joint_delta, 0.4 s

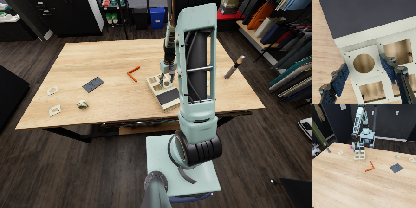R joints -9 36 -12 105 9 40 -27, 514 -3 826, 0 -2 -100, -34 94 -2, 73. Torso joints 306. Base. Camera -14 129 1425, 50 -5 -87, -9 -100 0

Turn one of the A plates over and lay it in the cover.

R511501507500505500488497
